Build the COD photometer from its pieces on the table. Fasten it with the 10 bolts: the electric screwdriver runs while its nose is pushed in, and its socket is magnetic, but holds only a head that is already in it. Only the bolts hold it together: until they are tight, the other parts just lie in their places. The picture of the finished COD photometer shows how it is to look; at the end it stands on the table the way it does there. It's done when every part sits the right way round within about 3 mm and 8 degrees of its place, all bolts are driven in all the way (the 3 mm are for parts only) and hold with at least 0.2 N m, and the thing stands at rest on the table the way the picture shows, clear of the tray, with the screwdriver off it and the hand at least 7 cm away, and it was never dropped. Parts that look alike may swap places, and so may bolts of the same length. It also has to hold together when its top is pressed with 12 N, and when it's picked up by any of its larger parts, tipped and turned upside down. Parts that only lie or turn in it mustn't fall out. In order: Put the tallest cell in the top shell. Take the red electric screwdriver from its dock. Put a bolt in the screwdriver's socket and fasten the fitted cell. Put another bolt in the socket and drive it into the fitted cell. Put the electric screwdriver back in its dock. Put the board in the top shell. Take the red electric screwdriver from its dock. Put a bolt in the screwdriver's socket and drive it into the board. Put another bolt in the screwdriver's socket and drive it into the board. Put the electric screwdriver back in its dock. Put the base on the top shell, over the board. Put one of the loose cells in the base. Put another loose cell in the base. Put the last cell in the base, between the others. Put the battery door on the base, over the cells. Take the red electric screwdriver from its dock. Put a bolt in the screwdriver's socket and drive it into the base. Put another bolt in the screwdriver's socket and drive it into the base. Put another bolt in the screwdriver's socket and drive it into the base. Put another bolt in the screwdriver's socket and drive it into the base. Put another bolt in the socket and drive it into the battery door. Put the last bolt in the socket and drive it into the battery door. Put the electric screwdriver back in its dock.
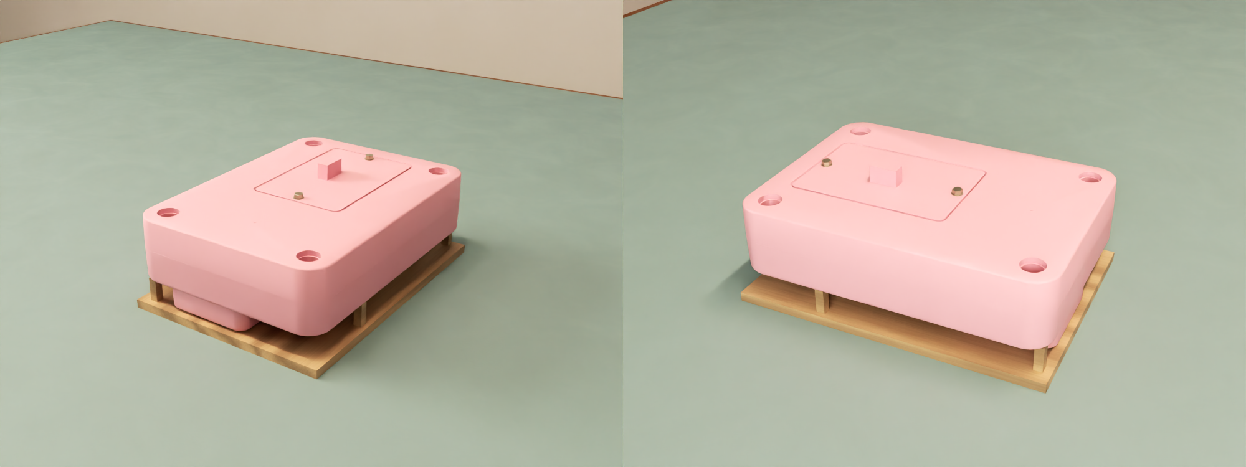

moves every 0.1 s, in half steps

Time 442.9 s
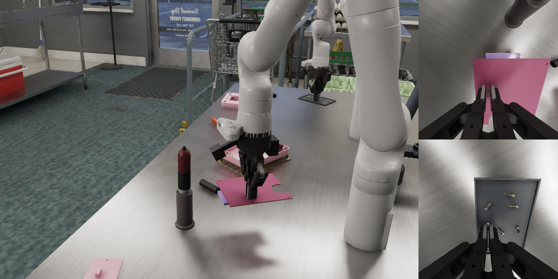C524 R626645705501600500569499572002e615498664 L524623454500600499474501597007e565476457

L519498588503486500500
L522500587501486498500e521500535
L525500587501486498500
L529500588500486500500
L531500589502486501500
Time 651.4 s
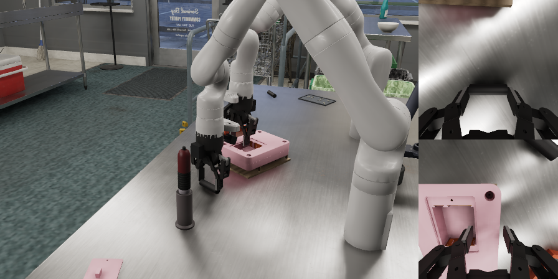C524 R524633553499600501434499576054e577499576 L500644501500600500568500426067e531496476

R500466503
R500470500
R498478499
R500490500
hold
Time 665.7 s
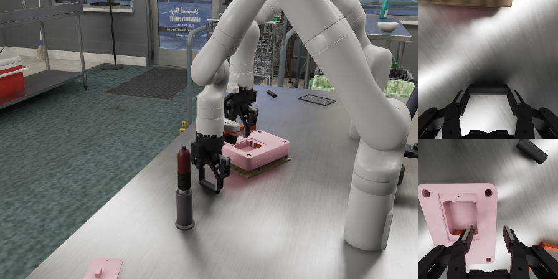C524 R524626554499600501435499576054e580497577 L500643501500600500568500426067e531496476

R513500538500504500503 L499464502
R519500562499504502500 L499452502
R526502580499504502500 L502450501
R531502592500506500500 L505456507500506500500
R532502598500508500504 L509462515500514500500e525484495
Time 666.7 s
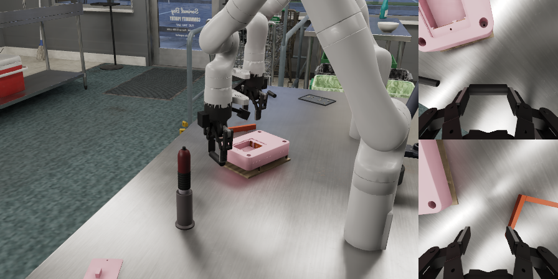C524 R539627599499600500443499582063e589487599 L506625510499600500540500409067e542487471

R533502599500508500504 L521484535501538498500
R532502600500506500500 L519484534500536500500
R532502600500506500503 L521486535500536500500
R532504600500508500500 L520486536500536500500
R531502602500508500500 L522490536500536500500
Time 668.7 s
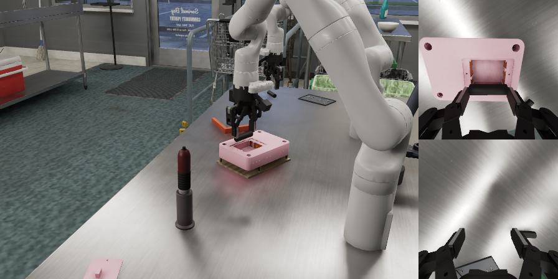C524 R573629704499600500465500594079e605495654 L527624545501600501424501435067e538494484

R530504596500508500500 L503522503
R528504587500506500500 L498514499502500501500
R520504570500504500500
R515500551502504501500
R509500530
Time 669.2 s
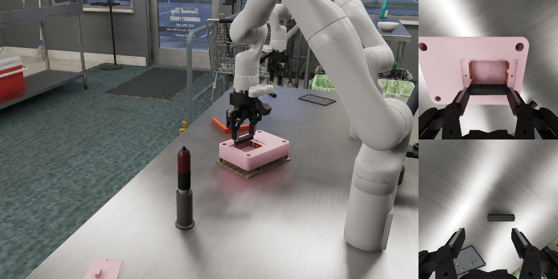C524 R579630722499600500470500595079e608502665 L527626546500600502424501435067e538495485

R504500514
R502502504
hold
hold
hold
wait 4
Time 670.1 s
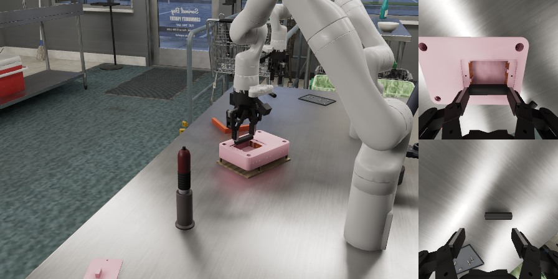C524 R579630723499600500470499595079e608503666 L527626546500600502424501435067e538495485

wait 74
R499502502
R495512509 L500506500498500499500
R492524517 L500510500
R491536524498502499500 L498514499497502500500
R490540525 L498512499
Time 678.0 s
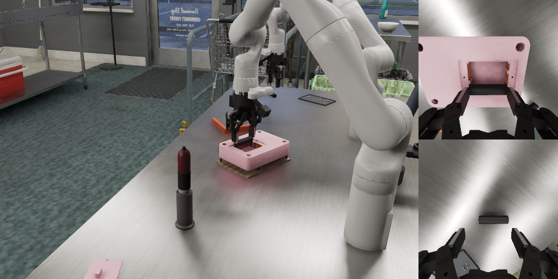C524 R577635727499600500471500596079e606507670 L527628545500600500424500435067e537496486

R495534519 L500514500500500500500
R497526510 L502514501
R498522506 L500512500
R499522502 L500512500
R500520500
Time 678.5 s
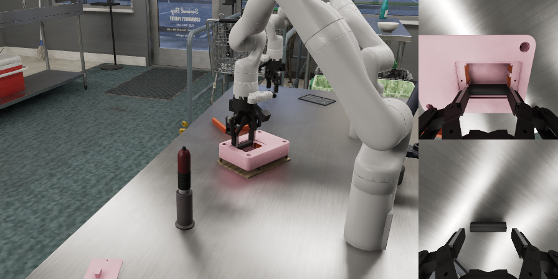C524 R577642729499600500471500596079e604512674 L527632545500600500424501435067e536498488

R500516500
hold
R500502500 L500500500
R500500500
R500500500500500500485
hold
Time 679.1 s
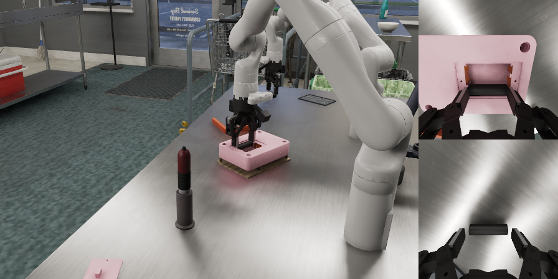C524 R577644729499600500471500596074e604513675 L527632545500600500424500435067e536498488

hold
hold
R501502498500500500500
R500500500500500500497
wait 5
L500500500500500500514
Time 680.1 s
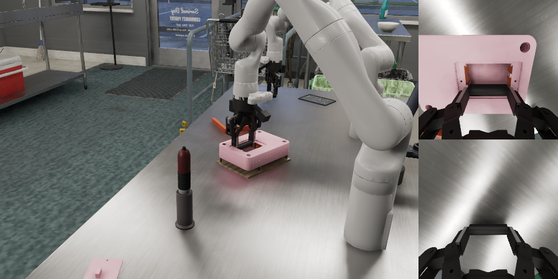C524 R577644729499600500471500596066e604513675 L527632545500600500424500435067e536498488

L500500500500500500511
hold
hold
hold
hold
hold
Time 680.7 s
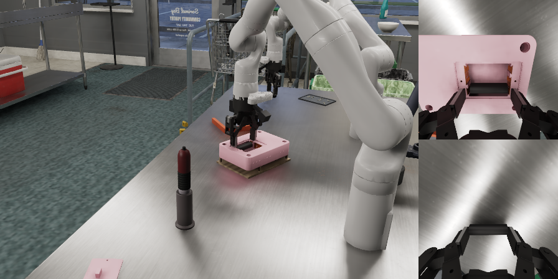C524 R577644729499600500471500596066e604513675 L527632545500600500424501435078e536498488

L500490500
L500476500
L499470502
L500478500
L501488498
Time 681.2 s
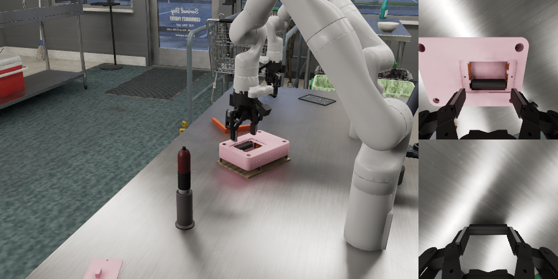C524 R577644729499600500471500596066e604513675 L527627545500600500424500435078e537496486

L499494502
hold
hold
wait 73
R500498500
R500484500 L493496499500494500500
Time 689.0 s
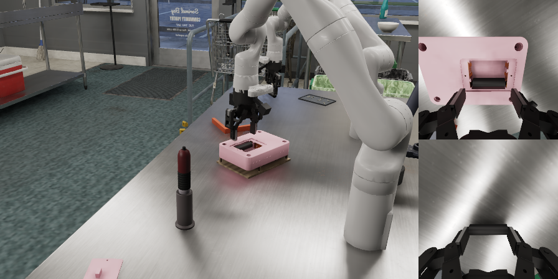C524 R577644729499600500471500596066e604513675 L527626546500600500424500435078e537496485

R500466500e499480482 L484494497500488500500
R499450502 L470488496500480500500
R498448496 L463486495500476500500
R496454479500494500500 L455484495500470500500
R490462456500486500500 L451486494500466500500
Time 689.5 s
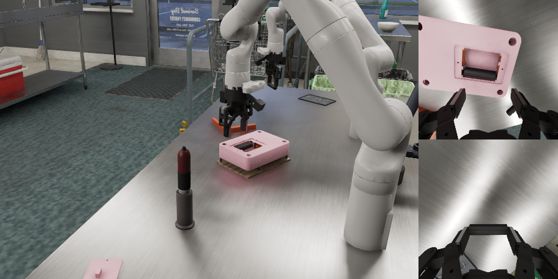C524 R577634729499600500470500596066e605507669 L520624545500600501435500424078e536496484

R484474425500478500500 L446490490500464500500
R479480408501472498500 L448496494500464500504
R476482396500470500500 L448500494500464500500
R477484394498468499500 L449502493500466500500
R478484397500468500500 L449504493500466500500
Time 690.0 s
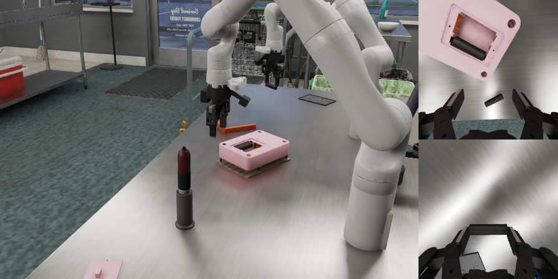C524 R571627704499600500447499585066e607495656 L505622543500600501466501406082e533497483

R476488396500468500500 L451508494500464500500
R477488394498470499500 L449512493500464500500e487516513
R476488396498470499500 L447514493500466500500
R473488393500468500500 L448518494500466500500
R474490392500468500500 L450520495500466500503
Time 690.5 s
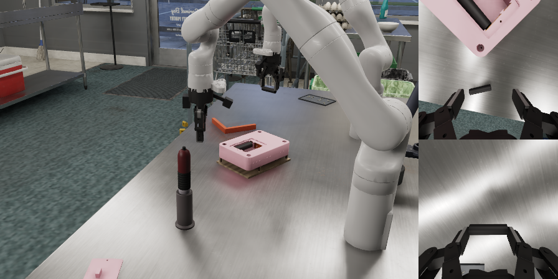C524 R565624677499600500425500566066e607487642 L492625541500600500497500400082e529502486

R476490393500468500500 L455524495500468500503
R477490394498470499500 L463522495500474500503
R477492394498468499500 L470516496500482500495
R476492396500468500500 L481510498502488501500
R477494394500468500500 L492504501
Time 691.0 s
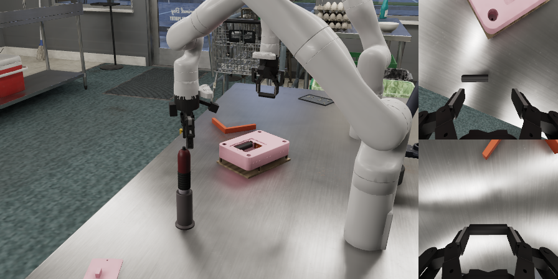C524 R558622648500600500409500542066e607483629 L483630540501600501519500402080e524507488

R475492395499468502500 L497502500499498502500
R476492393497468500500 L498500499
R475492395500470500500 L501500498500500500500
R477496394500468500500 L500500500
R476498396500468500500
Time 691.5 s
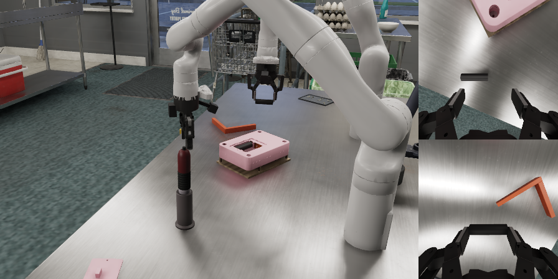C524 R552620620499600500401499514066e605481620 L482630539500600500520500402080e524507488

R476500393500468500500e475504461
R474500392500468500500
R476500393500468500500
R476500393498468499500
R476500393500468500500
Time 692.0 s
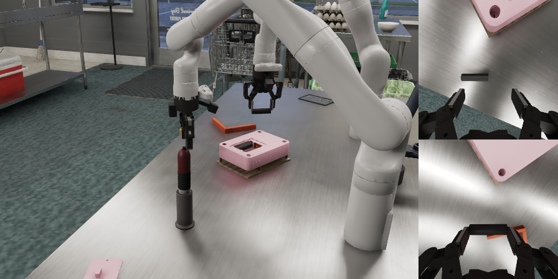C524 R546620592500600500401500485066e597483610 L482630540500600500520500402080e524508488

R473500393499470502500
R475500395499468502500
R477504394500468500500
R476504393500468500500
R475506395500468500500
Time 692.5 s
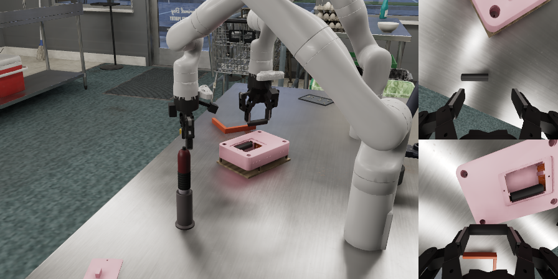C524 R540620567500600500408500460066e587489600 L482630540500600500520500402080e524508488

R475506395500468500500
R478508397500470500500
R480510407500474500500e467532445
R482514427499478502500
R490520456499486502500
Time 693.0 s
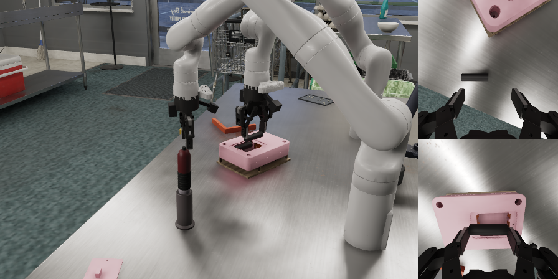C524 R534623539500600500423500436066e577497586 L482630540500600500520500402080e524507488

R494524482
R497518497
hold
hold
hold
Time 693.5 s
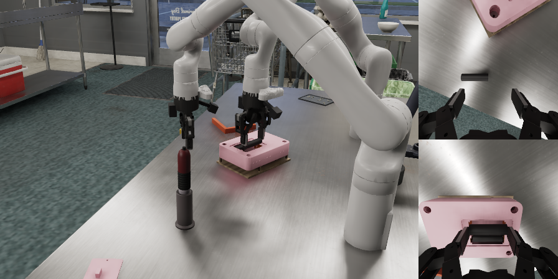C524 R533626537500600500425499434066e575499585 L482630540500600500520500402080e524507488

hold
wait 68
R502504501 L498506506
R500508503501502498500 L497516516
R502512504 L496528527
R500512503 L494536536
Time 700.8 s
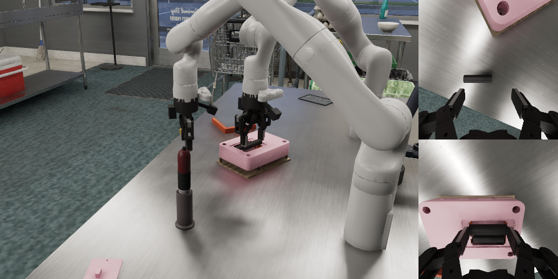C524 R533628537501600500424500435066e574500584 L482633543500600500520500402080e523510491

R502512501 L495536532
R500514500 L496530520
R500514500 L497524510
R502512501 L501522506
R502510501 L500520503
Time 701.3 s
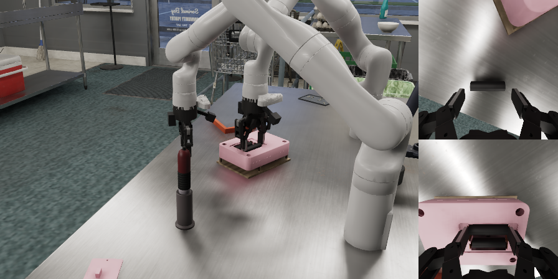C524 R533631538500600500424500435066e573501584 L481641548500600500520500402080e520517496

L499518502
L498514499
hold
L500500500
hold
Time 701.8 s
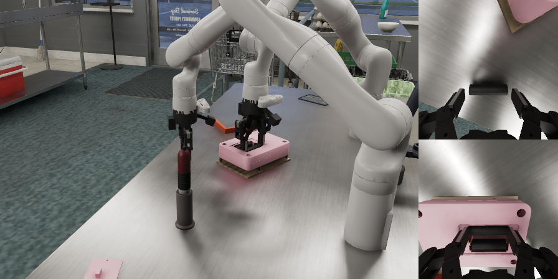C524 R533632538500600500424500435066e572501584 L481644548500600500520500402080e520518496

L500500500500500500485
hold
hold
hold
hold
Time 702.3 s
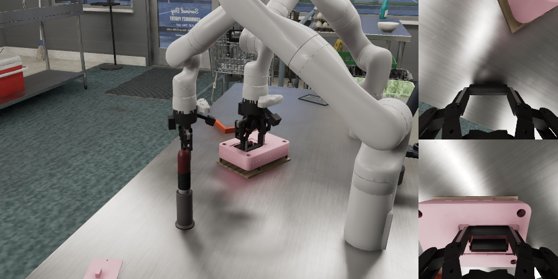C524 R533632538500600500424500435066e572501584 L481644548500600500520500402067e519518496

hold
L500500500500500500497
L500500500500500500497
L500500500500500500497
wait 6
R500500500500500500514
R500500500500500500511
hold
hold
hold
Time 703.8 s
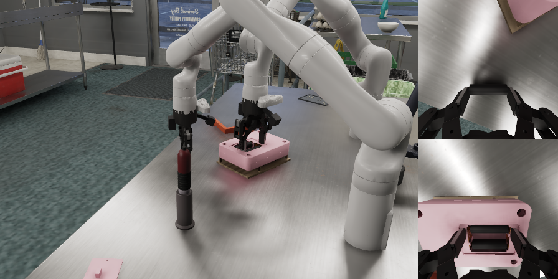C524 R533632538500600500424500435078e572501584 L481644548500600500520500402067e520518496

hold
R500496500
R500484500
R498474499
R498472499
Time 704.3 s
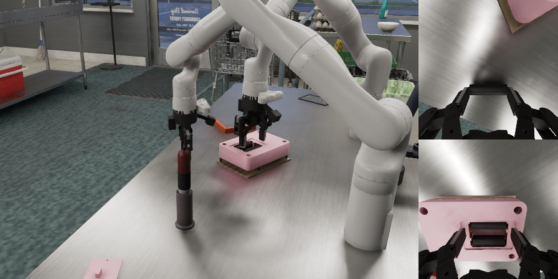C524 R533628538500600500424500435078e574500584 L481644548500600500520500402067e520518496

R502480501
hold
R500498500
hold
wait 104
R500500503500500500503 L500496500
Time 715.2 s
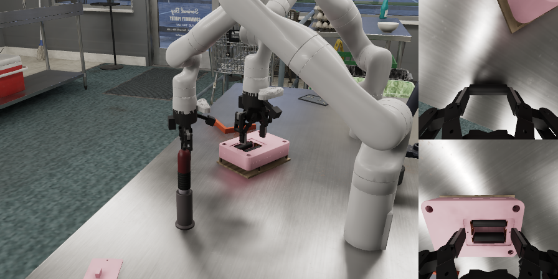C524 R533626538500600500424500435078e575499585 L481644548500600500520500402067e520518496

R503498515500506500503 L500482500
R508496535500514500494 L499464502
R512494558498524499500 L499450502
R514494575497530497487 L503450500500498500500
R515494587497534497500 L506456499500492500500
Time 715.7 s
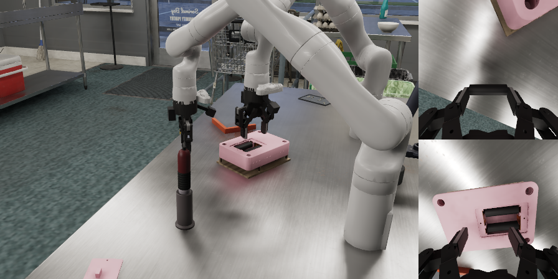C524 R535625549501600499415501447066e578495591 L481635548500600501520501402067e522514494

R517494591498536499497 L511466499500484500500
R520494593500538497500 L521476496498476499500
R521496594498536496495 L529478495500468500500
R523496593498536496500 L532480495500464500500
R523496593500538497495 L531482497500462500500e536474506
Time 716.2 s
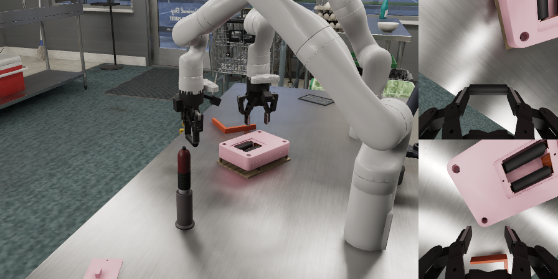C524 R540624571503600497403502474058e586489604 L486628547500600501539501408067e528507493

R525496590501538496500 L531484497500462500500
R527498591499538494495 L531484497500462500500
R526498588499536494500 L529486495500464500500
R526498588500536497495 L532488495500464500500
R528500587501536496500 L532488495500462500500
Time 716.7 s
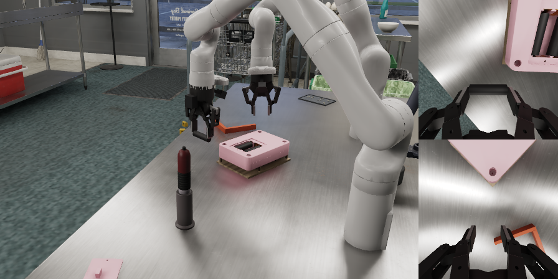C524 R547623597505600495401505512046e594485613 L495624546499600501571501429067e537501494

R532502588501538496495 L532488498501462498500
R535500585501538496500 L531488497500464500500
R536500586501536496495 L532492495500464500500
R535500585501536496500e518496519 L531492497500462500500
R537502584501536496495 L529494495500462500500
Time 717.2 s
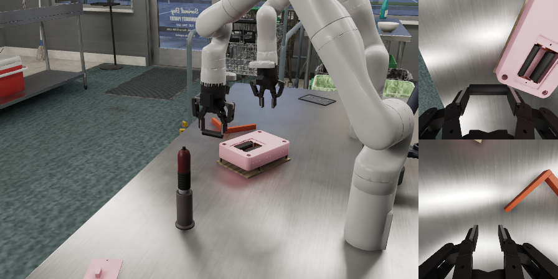C524 R556624620507600494411509544037e601483621 L503621545499600501591501458067e545496494

R540502581502538494500 L531494497500464500500
R542502578502538494495 L532494495500464500500
R542502578502536494500 L531494494500462500500
R545504578502536494495 L531496497500462500500
R548506577502536494500 L532500498500462497500
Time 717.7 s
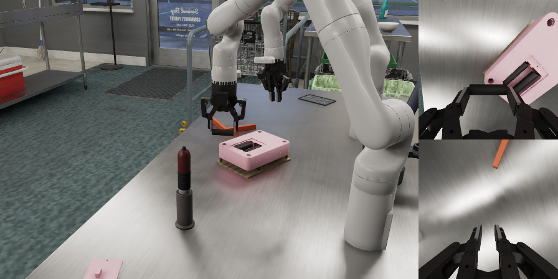C524 R566624639509599493428512569023e605483627 L510620544499600501599501488067e552493495

R551506577502536494494 L531500497500462500500
R552504576502538494500 L529498495500464500500
R553504571502538494495 L532500495500464500500
R556506571504536495500 L531502494500462500500
R557508572505536494496 L532502498500462500500e534494509
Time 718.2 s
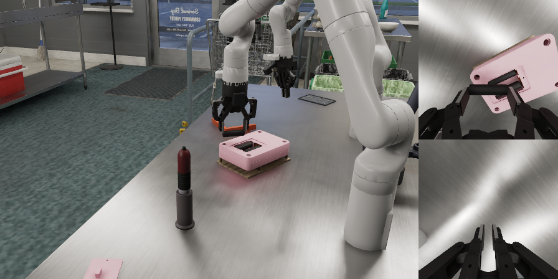C524 R581626660511599490459513590014e608484634 L520620542500600501597500525067e559490495

R560510572503536493500 L531504497500464500500
R563510569503536493500 L532506495500464500500
R563510569503536493500 L531506497500464500500
R561508567505536494500 L528506497500464500500
R565510566503536493500 L525510495500468500500
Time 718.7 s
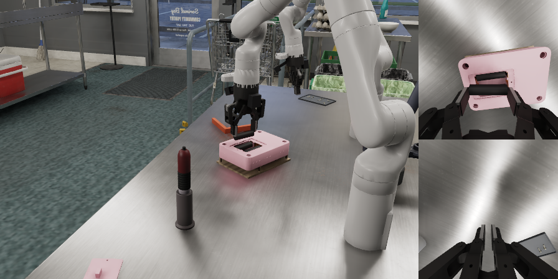C524 R598628679514598489492512599010e609487644 L528621541499600501583500556067e567489497

R568510565503538493500 L521514496500476500500
R570512567503536493500 L511520499500488500500
R570510567506536492500 L503522500
R571510565506536492500 L498516499
R571512565505536494500
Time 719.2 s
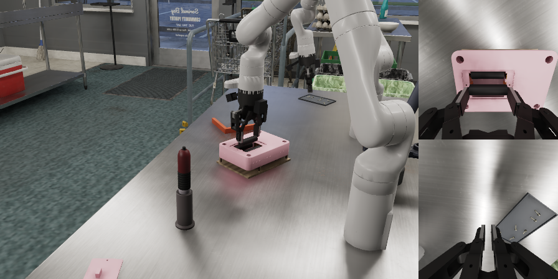C524 R616631696516598488526508596010e611493655 L530626541499600501576500565067e568490499

R571514565505536494500
R569514561505536491500e502532545
R564512554505532491500
R554512544505526494500
R538510533504518495500
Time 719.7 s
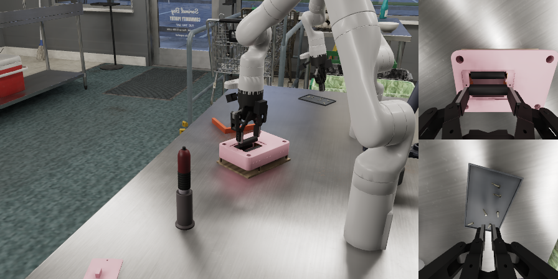C524 R632634710519597486552502585010e613500666 L530626541499600501576500565067e568490499

R524506522503512497500
hold
hold
hold
R500500500
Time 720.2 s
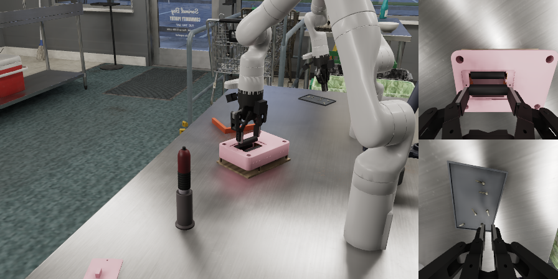C524 R637635713519597486558500581010e614502669 L530626541499600501576500565067e568490499

hold
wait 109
R500506500 L500502500
R500518500500498500500 L500506500498498499500
R500530500500496500500 L501512498
R500536500500496500500 L500514500
